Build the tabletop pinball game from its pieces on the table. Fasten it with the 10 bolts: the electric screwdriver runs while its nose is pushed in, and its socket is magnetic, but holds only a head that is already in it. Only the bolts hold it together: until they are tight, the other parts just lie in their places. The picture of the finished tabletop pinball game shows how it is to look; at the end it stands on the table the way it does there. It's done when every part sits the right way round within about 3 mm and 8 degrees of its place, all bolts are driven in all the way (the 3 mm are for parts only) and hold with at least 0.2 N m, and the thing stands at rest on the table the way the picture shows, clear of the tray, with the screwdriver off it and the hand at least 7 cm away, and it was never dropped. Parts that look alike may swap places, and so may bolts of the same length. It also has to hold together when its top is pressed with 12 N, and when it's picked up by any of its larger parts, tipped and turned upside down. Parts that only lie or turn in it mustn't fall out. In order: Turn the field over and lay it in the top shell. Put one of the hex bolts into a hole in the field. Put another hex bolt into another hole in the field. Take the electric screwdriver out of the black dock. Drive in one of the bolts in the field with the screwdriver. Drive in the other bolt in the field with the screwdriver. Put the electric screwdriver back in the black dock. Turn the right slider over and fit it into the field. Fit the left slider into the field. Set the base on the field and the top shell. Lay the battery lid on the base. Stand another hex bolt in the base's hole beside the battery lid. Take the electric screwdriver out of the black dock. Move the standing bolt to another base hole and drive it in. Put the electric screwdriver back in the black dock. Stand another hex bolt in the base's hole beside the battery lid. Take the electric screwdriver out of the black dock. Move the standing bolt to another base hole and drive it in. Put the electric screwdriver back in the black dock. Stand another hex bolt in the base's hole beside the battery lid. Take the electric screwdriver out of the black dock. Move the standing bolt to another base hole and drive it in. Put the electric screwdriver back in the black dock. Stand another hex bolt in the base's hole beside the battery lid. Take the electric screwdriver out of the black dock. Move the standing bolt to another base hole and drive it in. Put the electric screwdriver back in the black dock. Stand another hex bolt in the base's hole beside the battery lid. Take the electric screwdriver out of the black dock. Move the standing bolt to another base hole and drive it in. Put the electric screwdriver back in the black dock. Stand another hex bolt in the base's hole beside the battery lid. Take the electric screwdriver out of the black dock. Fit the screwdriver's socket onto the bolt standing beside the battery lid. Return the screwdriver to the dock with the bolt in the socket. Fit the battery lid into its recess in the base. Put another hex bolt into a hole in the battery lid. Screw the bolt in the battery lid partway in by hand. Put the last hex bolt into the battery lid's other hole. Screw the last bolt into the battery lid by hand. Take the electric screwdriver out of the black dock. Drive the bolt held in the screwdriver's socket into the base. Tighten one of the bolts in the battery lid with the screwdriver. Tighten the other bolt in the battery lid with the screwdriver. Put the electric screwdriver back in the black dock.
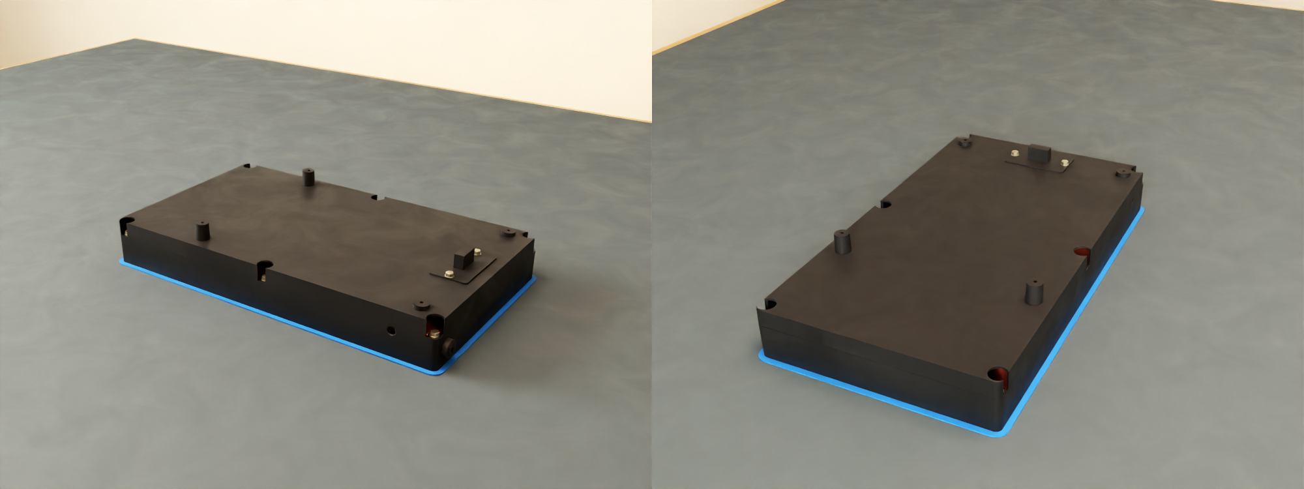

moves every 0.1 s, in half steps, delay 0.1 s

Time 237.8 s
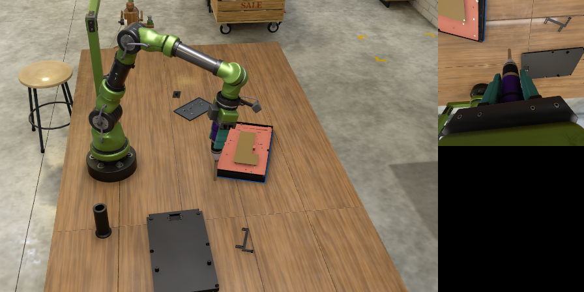C537 R505726555480598494529500404039e445657584

R578516565501490498500
R571520565500492500500
R562522560500494500500
R552522553501494498500
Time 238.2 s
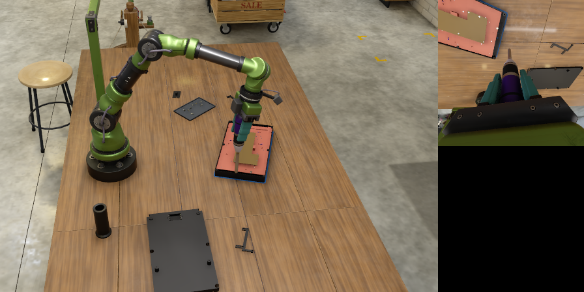C537 R522729570480598493535500406039e458664587

R543520543501494498500
R532520531
R518520516500498500500
R506518506
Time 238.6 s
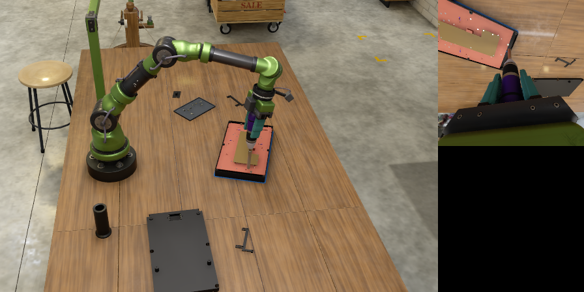C537 R532735579481598492539500408039e466670590

R499510502
hold
hold
hold
